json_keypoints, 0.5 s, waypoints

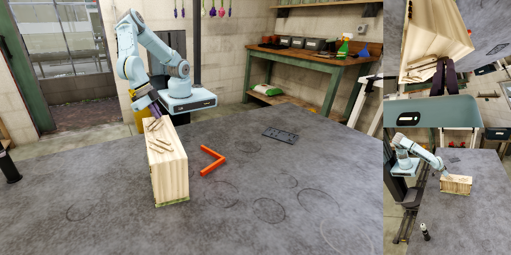R 563 -281 193, 30 35 -89, -63 77 9, 5. Base. Camera 1268 -449 521, -81 35 -48, 41 91 -2
{"arm": {"points": [526.7, -322.1, 299.9, 570.7, -290.1, 192.2, 555.1, -271.0, 194.3]}, "base": [0.0, 0.0, 0.000]}

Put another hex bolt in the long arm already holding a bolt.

{"arm": {"points": [513.1, -303.2, 297.0, 564.6, -286.5, 189.4, 558.1, -267.4, 191.2]}}
